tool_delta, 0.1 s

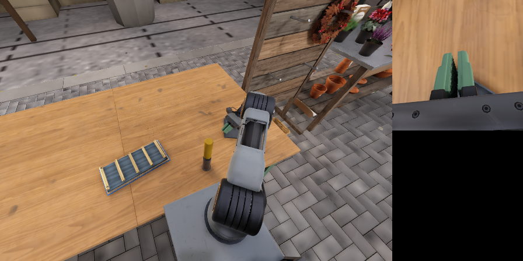R 165 722 554, -66 60 -44, -55 0 84, 6. Base. Camera 774, 0 79 61, 100 0 0

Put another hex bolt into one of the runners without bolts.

R535519536500488501494 B500500500
